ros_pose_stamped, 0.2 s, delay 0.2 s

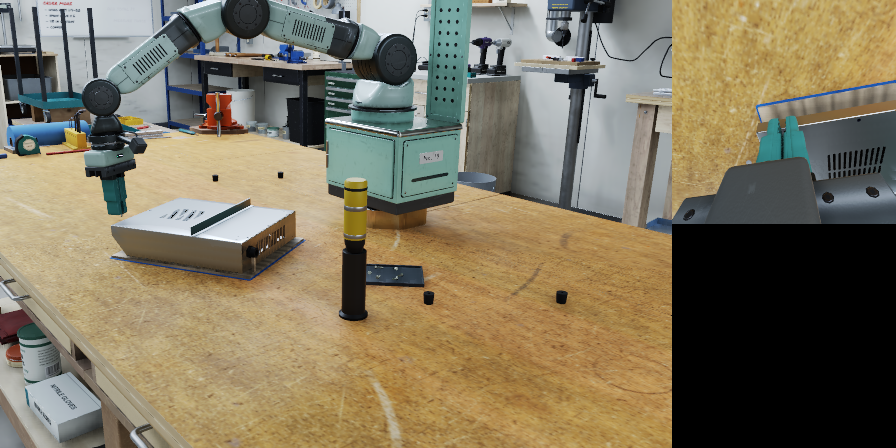R 613 -156 853, -3 6 -100, -87 -50 0, 6. Camera 1094 1133 1217, -61 -74 -29, -78 63 1
pose: {position: {x: 0.6131, y: -0.1564, z: 0.8532}, orientation: {x: -0.865, y: 0.500, z: 0.029, w: 0.016}}
gripper: {position: 0.0062}

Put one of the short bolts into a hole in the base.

pose: {position: {x: 0.6127, y: -0.1520, z: 0.8499}, orientation: {x: -0.865, y: 0.500, z: 0.029, w: 0.016}}
gripper: {position: 0.0003}
